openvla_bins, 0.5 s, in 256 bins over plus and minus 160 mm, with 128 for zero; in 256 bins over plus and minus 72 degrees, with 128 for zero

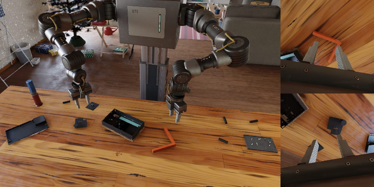R -319 58 1107, -4 74 67, -79 39 -47, 48. L 180 122 1041, 1 78 62, 46 54 -70, 44. Base. Camera 892, -2 -78 -62

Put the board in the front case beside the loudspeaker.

88 186 147 127 156 154 98 143 127 124 128 128 128 102 128 128 128
